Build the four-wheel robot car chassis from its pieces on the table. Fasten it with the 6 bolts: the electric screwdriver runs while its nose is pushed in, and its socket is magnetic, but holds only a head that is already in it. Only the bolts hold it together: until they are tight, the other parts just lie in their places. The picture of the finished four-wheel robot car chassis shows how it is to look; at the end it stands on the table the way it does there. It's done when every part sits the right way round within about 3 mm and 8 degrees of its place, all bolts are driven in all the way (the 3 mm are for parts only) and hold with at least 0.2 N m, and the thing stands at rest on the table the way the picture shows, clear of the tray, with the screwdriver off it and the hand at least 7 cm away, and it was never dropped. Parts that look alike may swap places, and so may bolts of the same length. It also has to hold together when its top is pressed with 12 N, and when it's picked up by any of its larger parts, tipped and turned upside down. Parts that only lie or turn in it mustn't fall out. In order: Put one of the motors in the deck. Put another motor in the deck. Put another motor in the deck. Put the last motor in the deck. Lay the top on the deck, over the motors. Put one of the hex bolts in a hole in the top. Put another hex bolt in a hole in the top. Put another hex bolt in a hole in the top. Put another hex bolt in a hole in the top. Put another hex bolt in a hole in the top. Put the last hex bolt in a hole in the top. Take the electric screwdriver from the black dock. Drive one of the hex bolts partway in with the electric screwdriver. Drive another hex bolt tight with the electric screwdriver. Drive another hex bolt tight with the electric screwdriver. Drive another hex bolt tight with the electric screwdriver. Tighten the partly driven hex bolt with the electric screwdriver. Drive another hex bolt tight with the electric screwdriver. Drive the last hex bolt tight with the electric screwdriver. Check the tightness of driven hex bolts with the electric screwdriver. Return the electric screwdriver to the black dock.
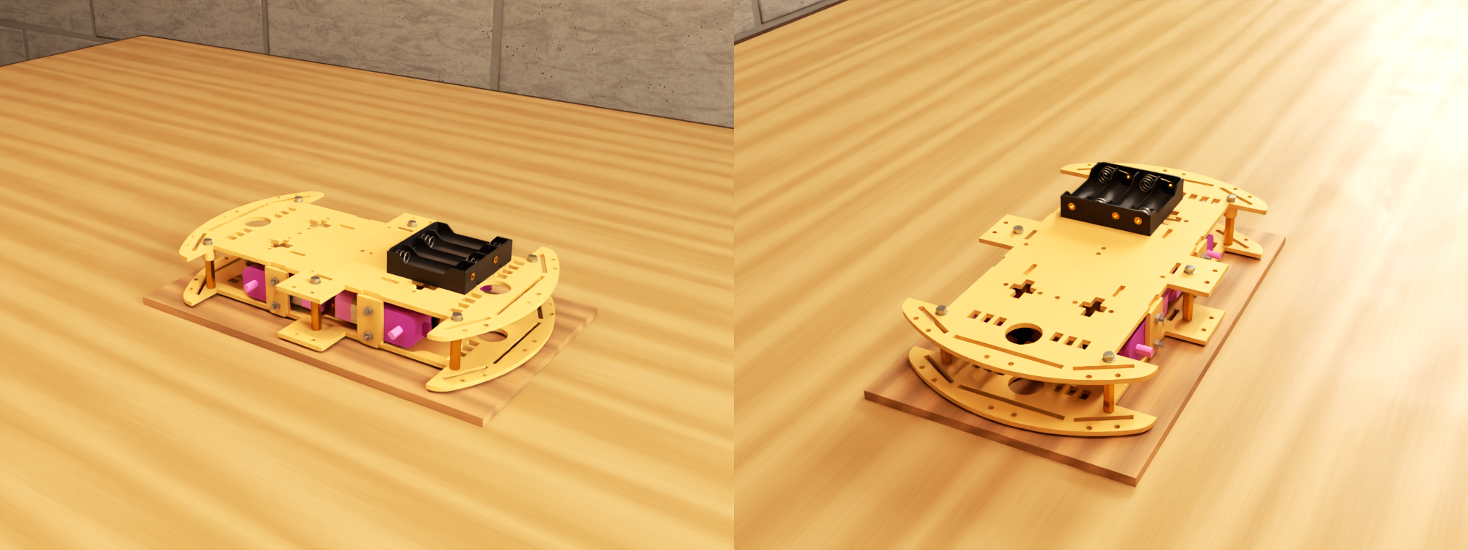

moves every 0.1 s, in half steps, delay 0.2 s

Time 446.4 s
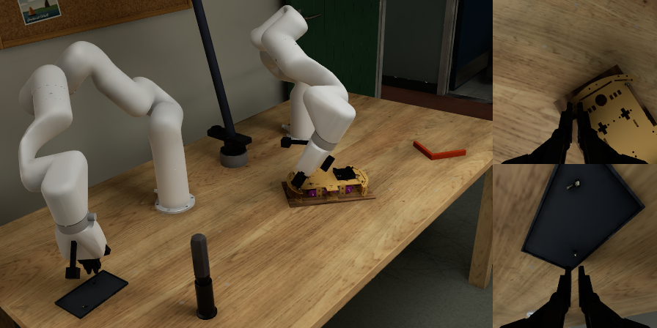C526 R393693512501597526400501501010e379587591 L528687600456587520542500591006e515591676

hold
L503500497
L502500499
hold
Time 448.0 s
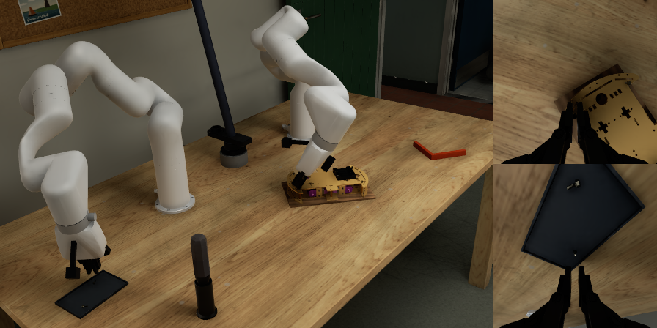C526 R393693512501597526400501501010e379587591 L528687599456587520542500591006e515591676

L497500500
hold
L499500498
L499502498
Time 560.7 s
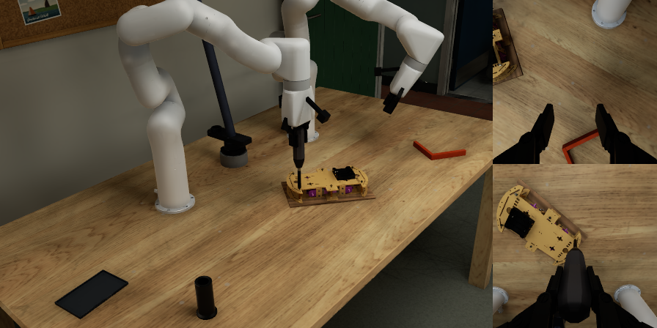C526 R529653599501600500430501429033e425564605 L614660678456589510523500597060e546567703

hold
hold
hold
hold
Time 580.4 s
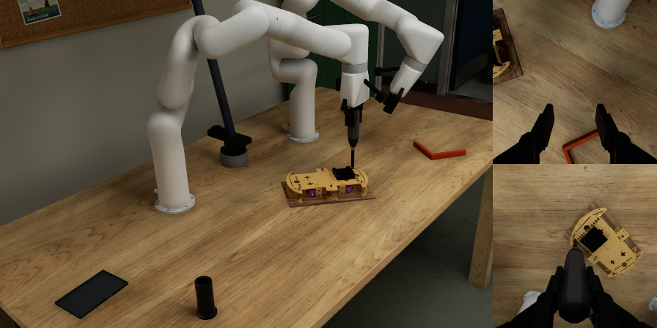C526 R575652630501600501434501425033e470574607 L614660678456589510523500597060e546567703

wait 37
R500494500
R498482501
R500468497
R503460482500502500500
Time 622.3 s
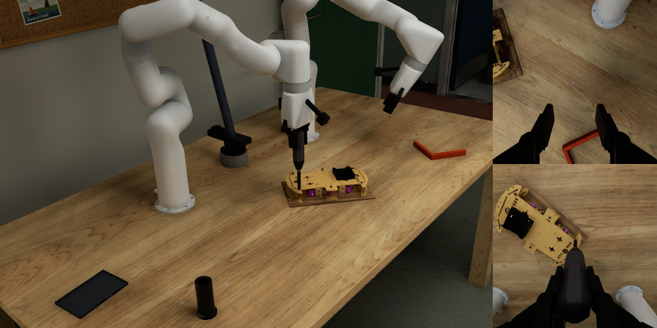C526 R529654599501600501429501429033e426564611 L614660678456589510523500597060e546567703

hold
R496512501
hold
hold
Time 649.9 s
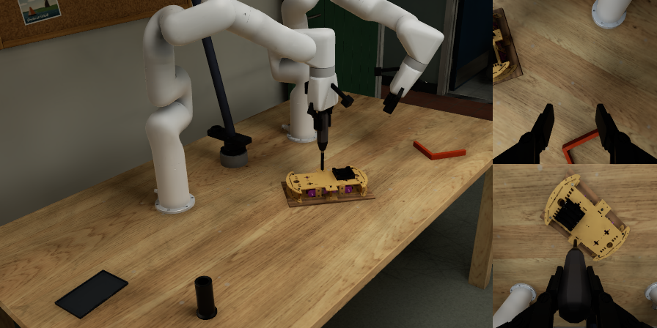C526 R550653629501600501429501429033e448565606 L614660678456589510523500597060e546567703

R496512501
R494512499
hold
hold
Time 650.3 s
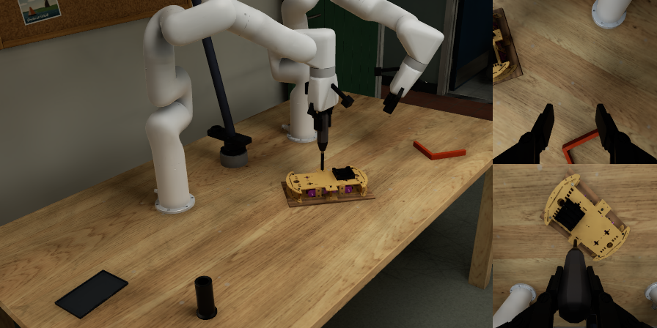C526 R550653629501600501429501429033e448565606 L614660678456589510523500597060e546567703

hold
R496512498
hold
hold
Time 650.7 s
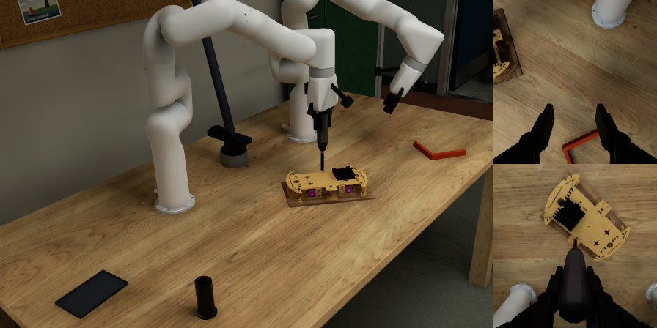C526 R550653629501600501430501429033e448565606 L614660678456589510523500597060e546567703

R496512498
R497514500
hold
R496512501500500500500
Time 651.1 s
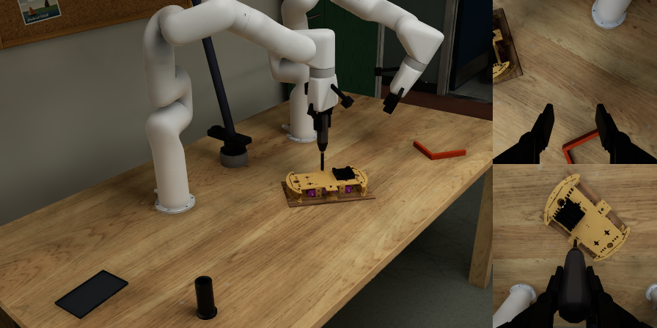C526 R550653628501600501430501429033e449565606 L614660678456589510523500597060e546567703

hold
R494510499
hold
R496512498
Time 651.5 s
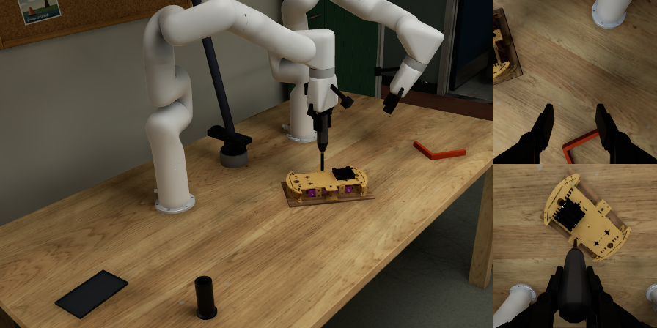C526 R550654629501600501430501429033e448565607 L614660678456589510523500597060e546567703

hold
hold
hold
hold
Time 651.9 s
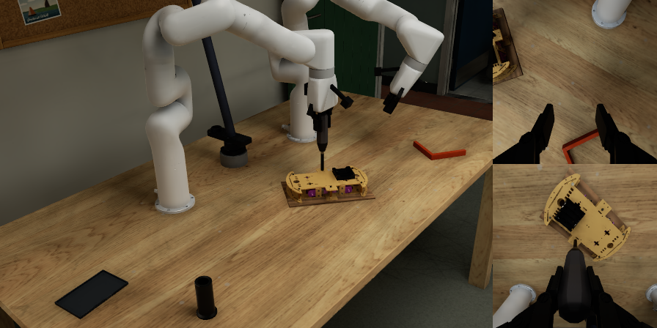C526 R550654628501600501430502429033e448565607 L614660678456589510523500597060e546567703

R497512500
hold
R497512500
hold
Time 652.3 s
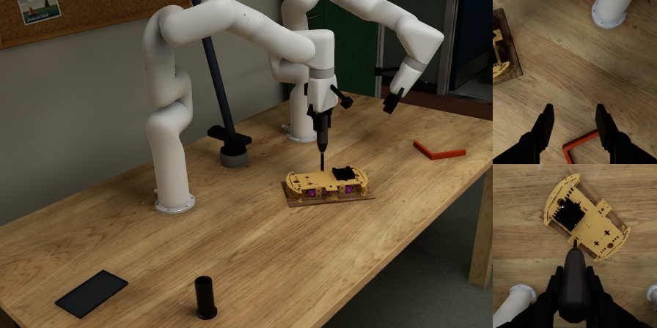C526 R550654628501600501430502429033e448565606 L614660678456589510523500597060e546567703

R496512498
hold
hold
hold
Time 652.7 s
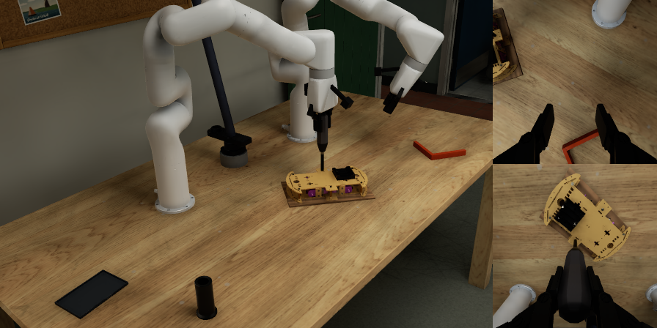C526 R550654628501600501430502428033e448565607 L614660678456589510523500597060e546567703

hold
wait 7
R497510500
R497506500
R500500500
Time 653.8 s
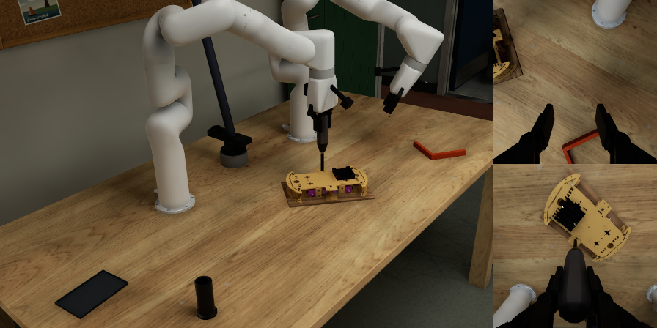C526 R550654628501600501430502429033e448565607 L614660678456589510523500597060e546567703

R500496500500498500500
R500496500500496500500
R500496500500496500500
R500496500500496500500
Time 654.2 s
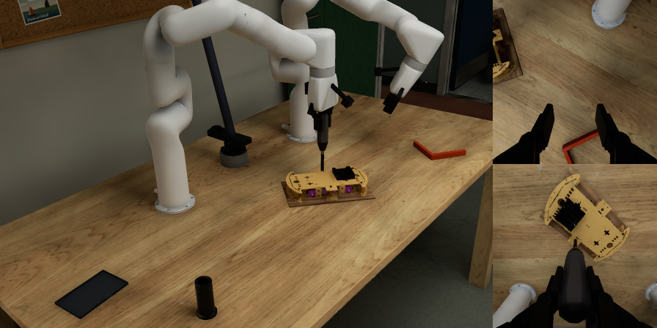C526 R550653628501600501430501428033e449565606 L614660678456589510523500597060e546567703

R500494500500496500500
R500492500
R503490500501498502500
hold
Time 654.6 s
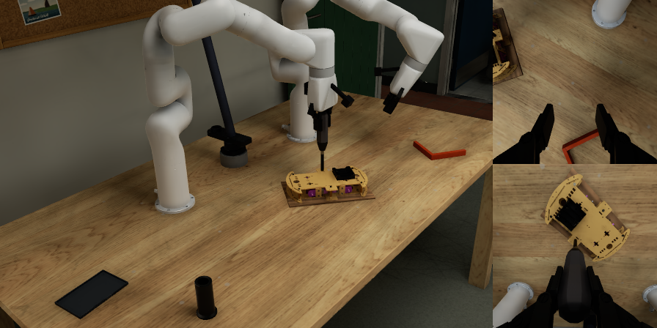C526 R550653628501600501432502426033e448565607 L614660678456589510523500597060e546567703

R500492500500498500500
R497496500500496500500
hold
R500496500
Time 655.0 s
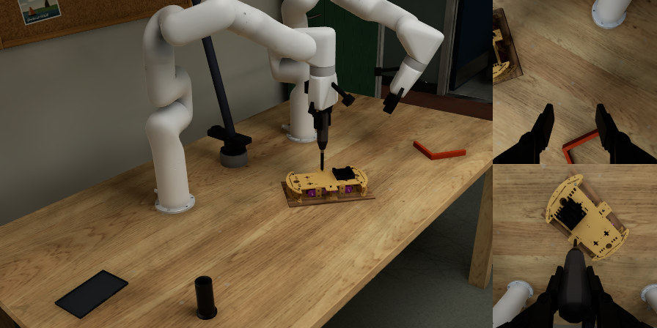C526 R550652629501600501434502425033e448565607 L614660678456589510523500597060e546567703

hold
R500496500
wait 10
R500490500
R502478499
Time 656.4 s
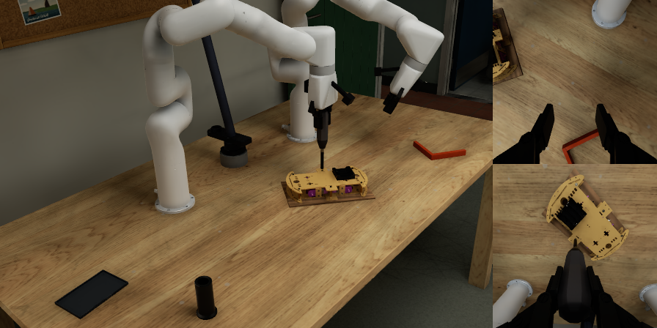C526 R550651629501600502434502425033e448565607 L614660678456589510523500597060e546567703

R513464500
R527460501
R549466503498504501500
R573480504498506501500
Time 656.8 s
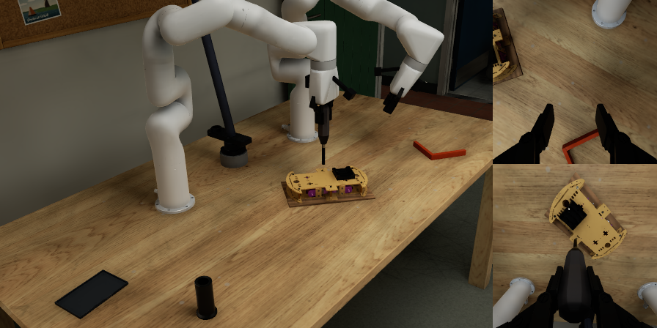C526 R552646628501600502434502425033e448565607 L614660678456589510523500597060e546567703

R583492504500506500500
R577500502502506499500
R561504502500506497500
R545508504
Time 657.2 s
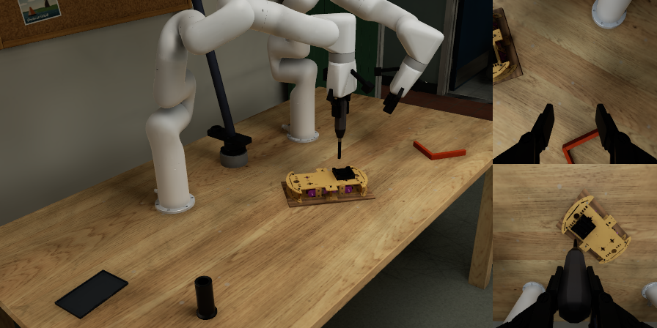C526 R566643629500600501431501427033e461569603 L614660678456589510523500597060e546567703

R528512503500502500500
R516516500
R506516501
R500516500
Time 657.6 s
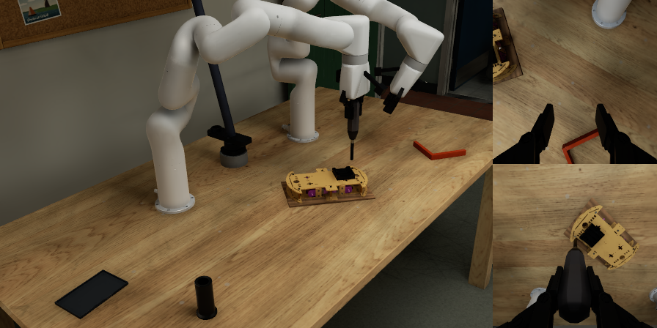C526 R575646630500600501429501429033e471574602 L614660678456589510523500597060e546567703

R498510501
R499506498
R500502500
hold
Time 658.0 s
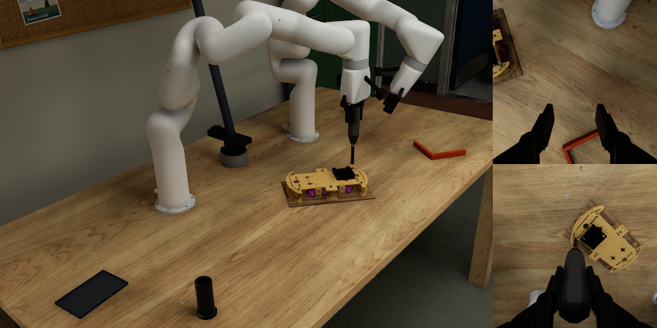C526 R575649630500600501429501429033e472575602 L614660678456589510523500597060e546567703

hold
hold
R500498500
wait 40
R500500500
R499506498
R499512498
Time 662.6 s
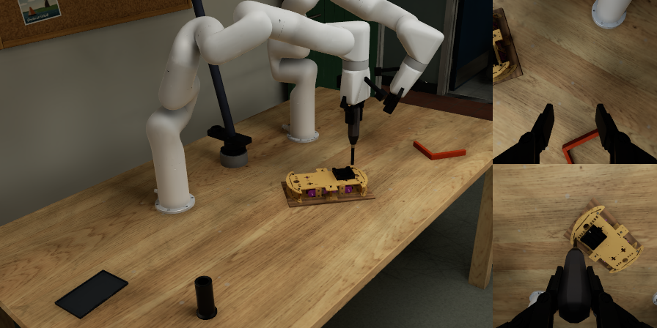C526 R575650630500600501429501429033e472575602 L614660678456589510523500597060e546567703

R499514498
R500512500
R500512500
R500512500
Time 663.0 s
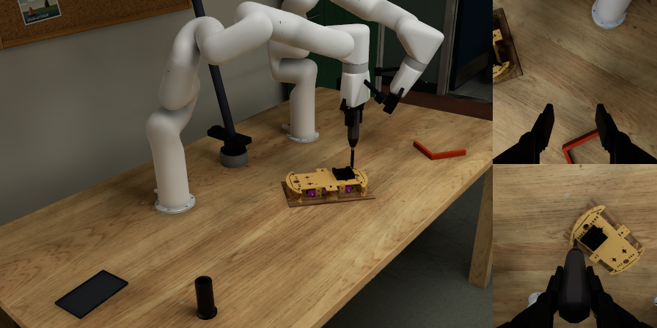C526 R575652629501600501429501429033e472575602 L614660678456589510523500597060e546567703

R497516500
hold
R494512499
R496514501
